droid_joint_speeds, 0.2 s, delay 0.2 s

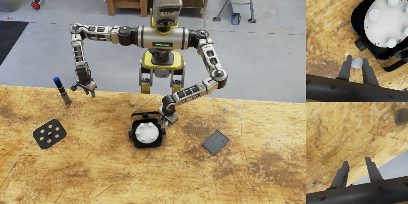R joints 89 98 -101 118 -95 79 -134, 300 -439 112, 0 0 -100, -42 -91 -1, 40. L joints 87 20 -98 84 -92 81 24, 474 55 105, -1 1 -100, -66 -75 0, 25. Torso joints 383. Base. Camera 1158 27 1245, -59 -5 -81, -8 100 0

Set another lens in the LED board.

[0.00, 0.00, 0.00, 0.01, 0.00, 0.00, 0.01, 0.64, -0.13, -0.38, -0.04, -0.48, -0.06, -0.09, -0.18, 1.00, 0.000, 0.000, 0.000, 0.00]
